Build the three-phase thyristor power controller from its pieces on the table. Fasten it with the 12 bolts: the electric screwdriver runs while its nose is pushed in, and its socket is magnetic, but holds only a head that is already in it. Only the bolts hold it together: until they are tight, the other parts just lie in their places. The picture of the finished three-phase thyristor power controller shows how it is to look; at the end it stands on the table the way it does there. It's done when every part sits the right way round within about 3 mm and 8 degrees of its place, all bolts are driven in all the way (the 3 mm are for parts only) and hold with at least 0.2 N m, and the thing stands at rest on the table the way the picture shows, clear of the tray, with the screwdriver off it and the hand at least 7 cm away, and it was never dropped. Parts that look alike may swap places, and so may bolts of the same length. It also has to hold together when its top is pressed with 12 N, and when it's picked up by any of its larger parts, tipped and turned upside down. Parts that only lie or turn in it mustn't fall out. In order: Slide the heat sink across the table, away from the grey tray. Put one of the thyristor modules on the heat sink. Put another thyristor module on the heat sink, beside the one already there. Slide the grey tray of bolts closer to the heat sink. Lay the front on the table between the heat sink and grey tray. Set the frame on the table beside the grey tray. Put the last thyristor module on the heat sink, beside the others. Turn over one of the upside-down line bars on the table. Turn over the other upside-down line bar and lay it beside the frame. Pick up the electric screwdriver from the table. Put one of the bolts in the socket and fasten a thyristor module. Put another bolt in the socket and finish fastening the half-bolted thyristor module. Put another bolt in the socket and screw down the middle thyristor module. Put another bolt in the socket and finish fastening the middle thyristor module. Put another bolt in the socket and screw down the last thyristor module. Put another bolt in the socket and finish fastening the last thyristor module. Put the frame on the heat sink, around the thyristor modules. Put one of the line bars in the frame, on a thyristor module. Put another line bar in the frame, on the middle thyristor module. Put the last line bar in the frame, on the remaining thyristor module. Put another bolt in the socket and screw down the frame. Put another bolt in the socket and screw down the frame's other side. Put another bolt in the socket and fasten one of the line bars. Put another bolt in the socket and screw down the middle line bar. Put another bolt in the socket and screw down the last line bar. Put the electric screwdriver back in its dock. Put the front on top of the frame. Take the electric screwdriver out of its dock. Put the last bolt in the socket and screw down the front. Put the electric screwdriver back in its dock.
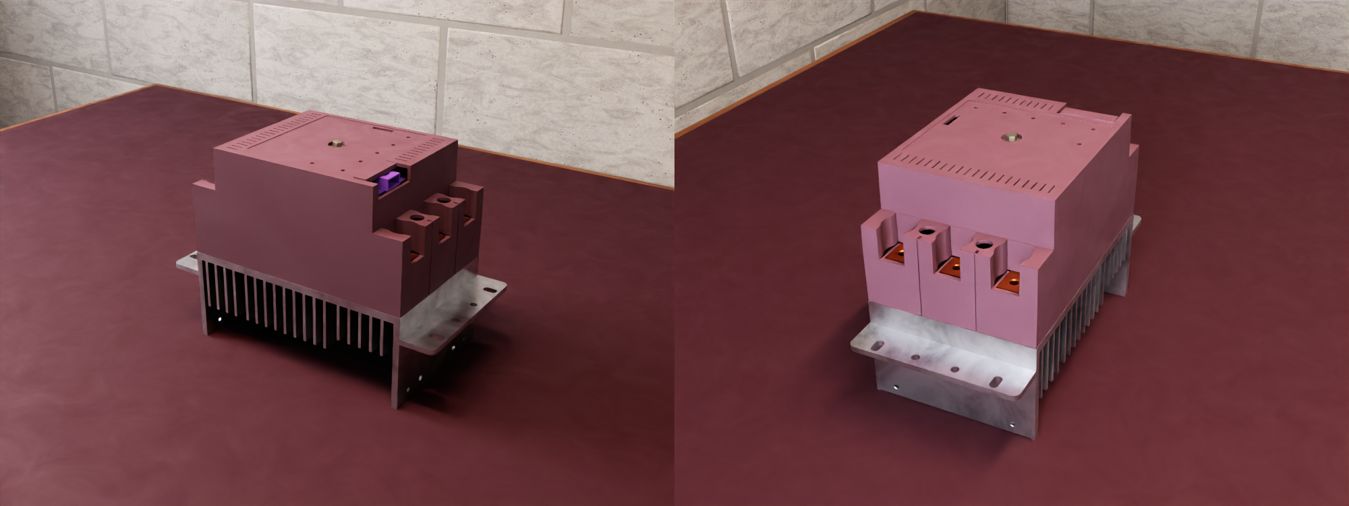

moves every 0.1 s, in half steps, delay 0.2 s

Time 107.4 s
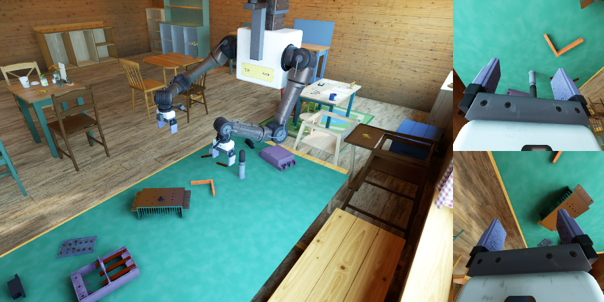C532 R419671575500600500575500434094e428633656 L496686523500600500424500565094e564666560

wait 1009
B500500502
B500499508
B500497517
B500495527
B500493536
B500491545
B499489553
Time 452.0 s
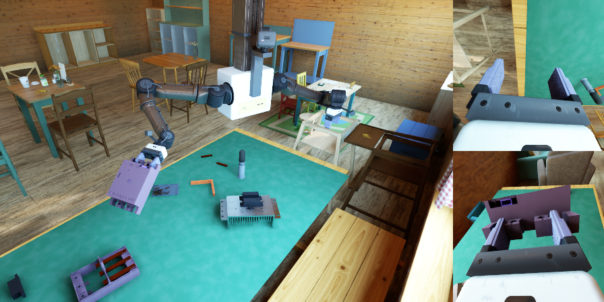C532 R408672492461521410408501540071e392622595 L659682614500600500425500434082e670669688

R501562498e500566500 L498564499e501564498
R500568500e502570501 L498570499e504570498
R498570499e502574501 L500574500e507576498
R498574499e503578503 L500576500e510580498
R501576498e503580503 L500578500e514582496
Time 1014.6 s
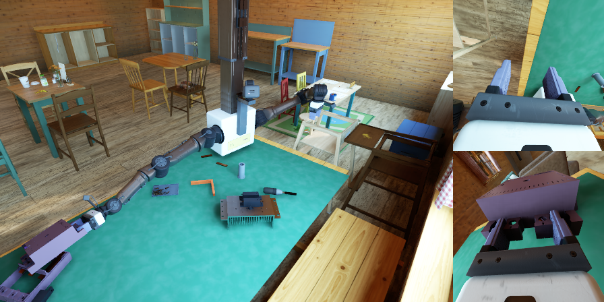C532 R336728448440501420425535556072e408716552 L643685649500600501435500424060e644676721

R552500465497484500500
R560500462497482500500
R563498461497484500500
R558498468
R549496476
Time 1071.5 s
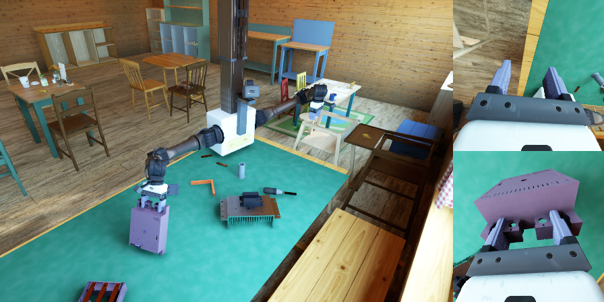C532 R419709463486591460406500533071e407703553 L643685648500600500435500424060e644676721

R500508500501500498500
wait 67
L502498501
R500510500e495494503 L502490501
Re492486506 L500480500
Re490480509 L500472500
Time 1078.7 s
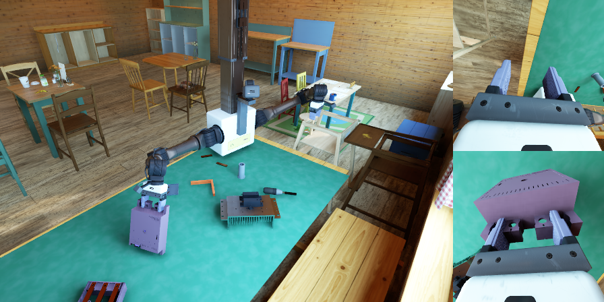C532 R419710463486591460406500533071e407703553 L644685649500600500435500424060e644676721

Re490478509 L502468501e500468500
Re490474509 L502464501e500464500
Re490472509 L502464501e500464500
R500508500e491474508 L500468500
L500474500
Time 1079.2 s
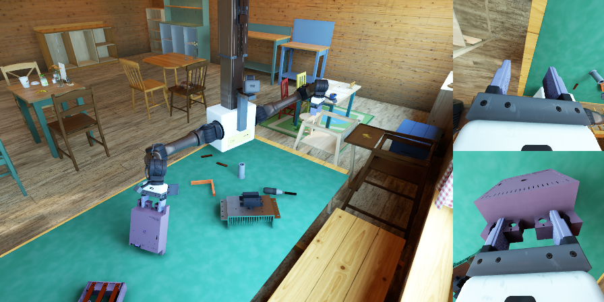C532 R419710463486591460406500533071e405698555 L644677649500600500435500424060e644668721

Re496486505 L500482500e500482500
L502490501
hold
hold
hold
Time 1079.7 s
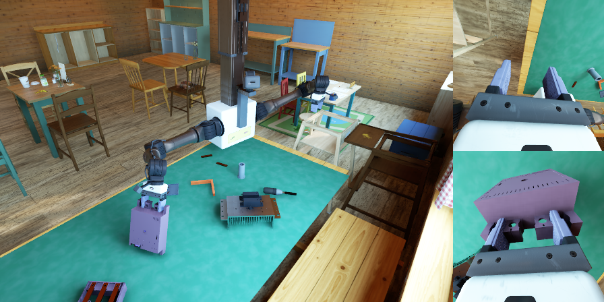C532 R419710463486591460406500533071e403693556 L644672648500600500435500424060e644662721

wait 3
B501501500
B502501499
R502508504 B503500498
L500500500 B504500497
R500506503501498498500 B506501497
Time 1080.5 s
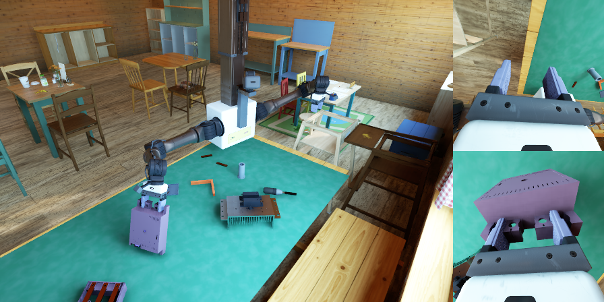C532 R419710463486591460406500533071e404693556 L644672648500600500435500424060e645663721

R499508504 B507502496
R501508506 B508502495
R502508507501498498500 B509501495
R499506507 B510502494
R499506507501498498500 B511503493
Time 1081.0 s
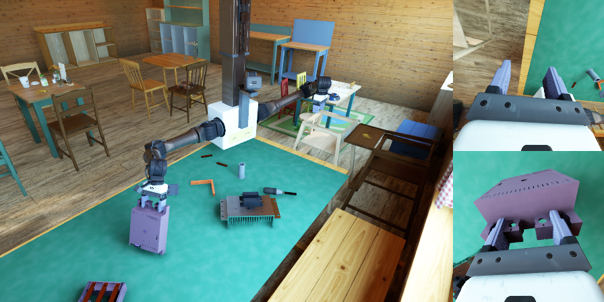C532 R419710464486590460406500533071e404693556 L646672645500600500434500425060e648663717

R501508508501498498500 B513502493
R500508510503498500500 B514502493
R498506506504496498500 B514503492
R501508508501496498500 B514503491
R501508511 B515503491
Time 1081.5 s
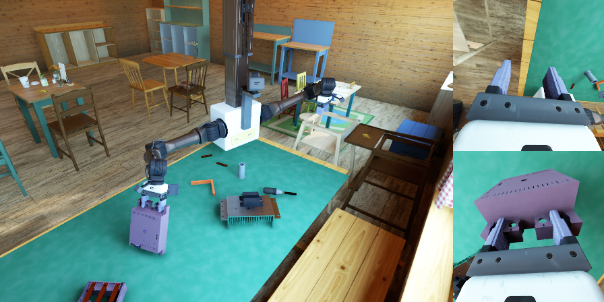C532 R419710464486590460406500533071e404694556 L650672638500600500432500427060e654663710

R498508512501496498500 B516504491
R497506510 B516504491
R498506509501496498500 B516504491
R497506510 B517504491
R498508512501496498500 B517504490
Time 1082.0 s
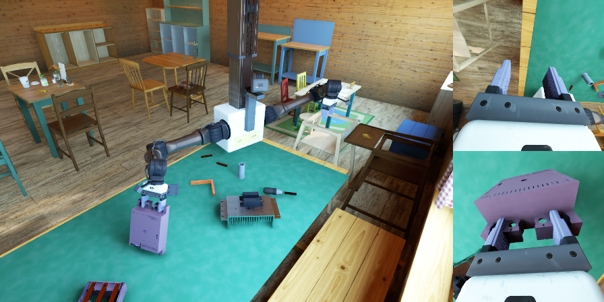C532 R419710464486591460405500533071e406694557 L655672628500600500430500429060e662663700

R498506509 B517504490
R498506509501496498500 B517505490
R497508510 B517505490
R497508510501496498500 B517505490
R496506507 B516505491
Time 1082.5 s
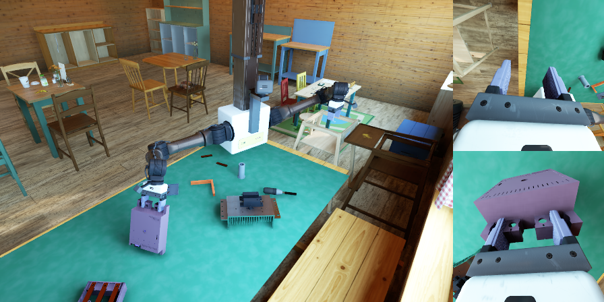C532 R419710463486591460405500533071e408695557 L661672618500600500427500431060e670663689

R496506507503498500500 B516505491
R498508509501498498500 B515504491
R496508507501496498500 B515504491
R495506506 B514505492
R495508506501498498500 B513505492
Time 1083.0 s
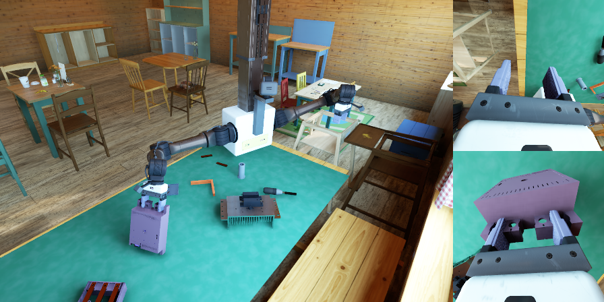C532 R419710464486590460406500533071e410695558 L667672606500600500425500434060e678663678

R496508507501498498500 B512504492
R496506507501498498500 B512504493
R495506506503498500500 B511504494
R495508506503498500500 B510503494
B509503494
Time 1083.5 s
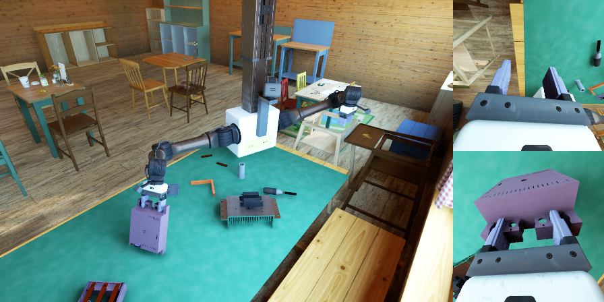C532 R419710464487590460405500533071e412695558 L671672598500600500423500436060e684663669

R496508505 B508503495
R496508505501500498500 B506503496
R496508505 B505502497
R496506505 B504501498
R495506503504500498500 B503501498
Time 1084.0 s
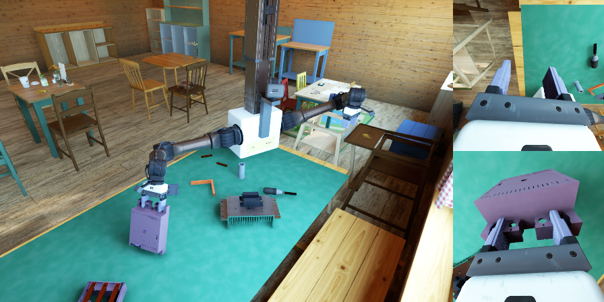C532 R419710464486590460406500533071e414696558 L674672592500600500422500438060e689663663

B502501499
hold
hold
hold
hold
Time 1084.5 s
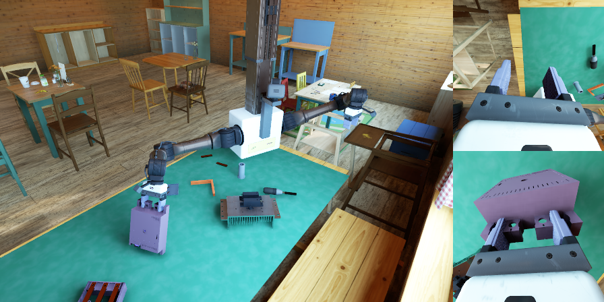C532 R419710464486591460405500532071e414696558 L675671590500600500421500438060e690663662

hold
hold
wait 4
R500500503500500500500
hold
hold
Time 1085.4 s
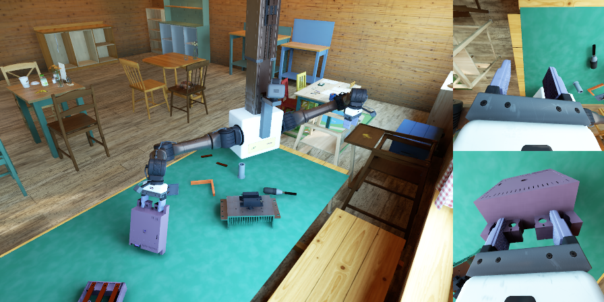C532 R419710464487591460405500532071e414696558 L675672590500600500421500438060e690663662

hold
hold
hold
hold
R500498500
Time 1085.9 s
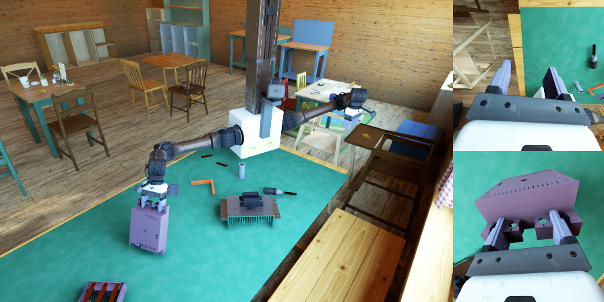C532 R419710464487590460405500532071e414696558 L675671591500600500421500438060e690663662

hold
hold
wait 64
R500490500496502502500
R502468504489504504500
R498452499479506506500
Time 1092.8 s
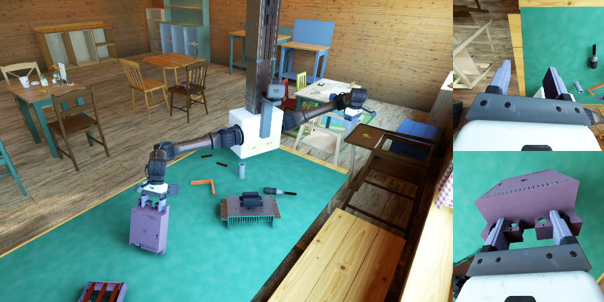C532 R419709464486591460405500532071e414696558 L675672591500600500421500438060e690663662

R487450484471506510500
R477458471466506513500
R471464463464504515500
R468470460464504515500
R466472459464504515500
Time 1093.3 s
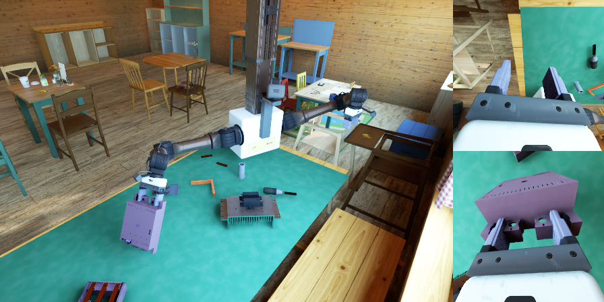C532 R416699460477578442407500537071e414696560 L675672591500600500421500438060e690663662

R464480452464504515500
R459498440464504515500
R452516426463504516500
R447530417463504516500
R445538413465504517500
